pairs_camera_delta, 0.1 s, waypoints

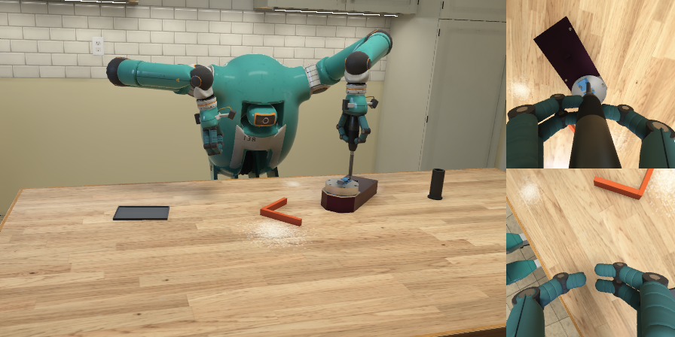R -108 -48 1536, 19 92 34, -19 37 -91, 11, tips 0 -14 129, 12 13 131, -12 13 131. L 300 -76 1490, -1 97 23, 43 22 -88, 19, tips 0 20 129, 12 -17 130, -12 -14 130. Base. Camera 527, 4 -96 -28

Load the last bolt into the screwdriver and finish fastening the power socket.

R: position x=-58 y=-7 z=-14 rotation rx=-3.4 ry=-8.7 rz=+8.1 grip=-1 thumb thumb_x=+0 thumb_y=+0 thumb_z=+0 index index_x=+0 index_y=+0 index_z=+0 middle middle_x=+0 middle_y=+0 middle_z=+0 | L: position x=+0 y=-1 z=+0 grip=-14 thumb thumb_x=+0 thumb_y=-13 thumb_z=-6 index index_x=+0 index_y=+15 index_z=-9 middle middle_x=+0 middle_y=+8 middle_z=-4 | base forward=+0 left=+0 turn_left=+0.0
